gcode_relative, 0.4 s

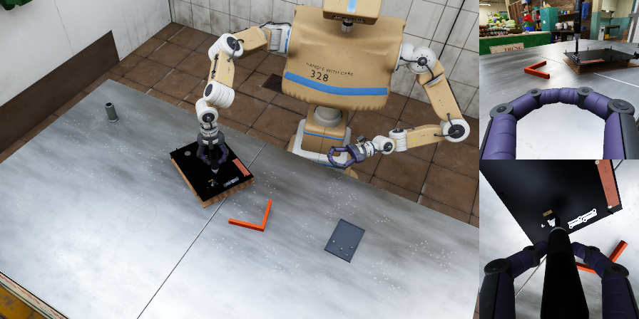R 513 -364 172, 1 6 -100, -32 95 5, 22, tips 0 -19 145, 0 20 146. L 340 36 106, 57 -82 -3, -82 -57 0, 0, tips 0 6 130, 0 -4 130. Base. Camera 1410 -16 1270, -64 -18 -75, -27 96 0

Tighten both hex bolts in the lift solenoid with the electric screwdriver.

T1 G91 G1 X0.0 Y0.0 Z0.0 A0.0 B0.0 C0.0 S7.5
